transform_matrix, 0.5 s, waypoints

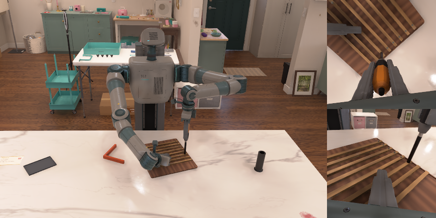R 592 49 790, -76 46 -46, 51 86 0, 0. L 562 158 906, 0 0 -100, -94 35 1, 27. Base. Camera 1933 -155 1775, -88 12 -45, 12 99 3
right matrix: -0.394 0.515 -0.761 0.592 0.237 0.857 0.457 0.049 0.888 0.000 -0.460 0.790; gripper: 0.000
left matrix: -0.354 -0.935 -0.004 0.562 -0.935 0.354 0.004 0.158 -0.002 0.005 -1.000 0.906; gripper: 0.027
base: 0.000 0.000 0.000

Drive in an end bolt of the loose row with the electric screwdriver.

right matrix: -0.399 0.516 -0.758 0.592 0.244 0.857 0.454 0.049 0.884 -0.004 -0.467 0.787
left matrix: -0.355 -0.935 -0.001 0.558 -0.935 0.355 -0.001 0.143 0.002 0.001 -1.000 0.923; gripper: 0.017
